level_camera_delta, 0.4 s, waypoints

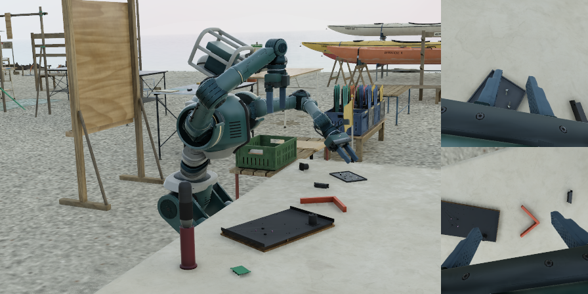R 191 267 1967, 0 100 0, 45 0 89, 110. L 524 529 2241, 48 67 -57, -77 0 -64, 39. Base. Camera 1379, -1 20 98, 100 3 0

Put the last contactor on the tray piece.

R500500499 L500500500500500500501 B500534500
